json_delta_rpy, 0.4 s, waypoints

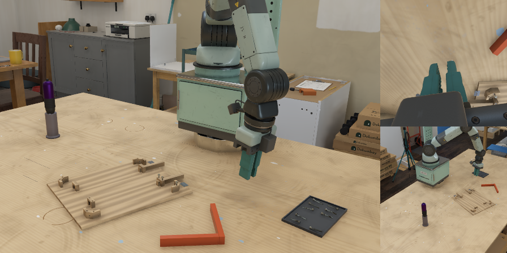R 317 255 83, -5 -15 -99, 98 -19 -2, 12. Camera 1094 614 485, -78 -53 -33, -57 82 2

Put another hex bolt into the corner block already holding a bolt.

{"arm": {"position": {"x": -54.1, "y": 99.4, "z": -3.0}, "rotation": {"roll": 26.0, "pitch": -5.4, "yaw": -1.3}}}
